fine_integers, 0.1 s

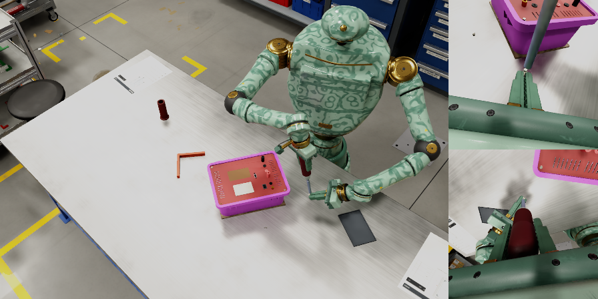R 479 -35 276, 0 21 -98, -64 -75 -16, 35. L 480 14 84, 0 -84 -54, -100 0 0, 2. Base. Camera 1463 47 1521, -60 -24 -76, -31 95 -6
47879,-3489,27619,-27630,10027,1105,3461,47960,1352,8357,16141,-16145,8812,166,0,0,0

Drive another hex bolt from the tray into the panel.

47863,-3234,27387,-27554,10016,1195,2228,47940,1345,8379,16139,-16147,8815,0,0,-1,-1
